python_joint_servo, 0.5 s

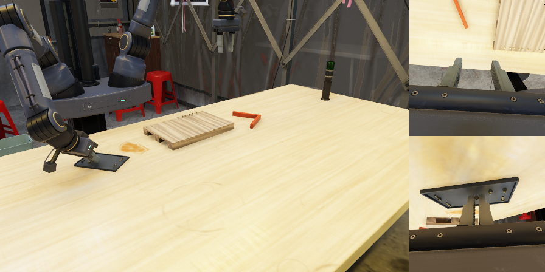R joints 12 63 -7 73 17 70 36, 483 -188 25, -34 57 -75, -86 -51 -1, 6. L joints 4 12 -25 87 -13 73 -26, 399 450 302, 0 0 -100, 1 -100 0, 48. Torso joints 515. Base. Camera 1380 -455 477, -72 57 -40, 63 78 0
right.servo_j([0.218, 1.092, -0.121, 1.280, 0.301, 1.215, 0.632])
right.gripper.move(0.006)
left.servo_j([0.074, 0.204, -0.442, 1.512, -0.226, 1.277, -0.446])
left.gripper.move(0.048)
torso.move(0.515)
base.move(0.000, 0.000, 0.000)

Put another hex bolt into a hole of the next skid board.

right.servo_j([0.116, 0.847, -0.028, 1.623, 0.260, 0.896, 0.424])
right.gripper.move(0.000)
left.servo_j([0.074, 0.203, -0.442, 1.513, -0.226, 1.276, -0.446])
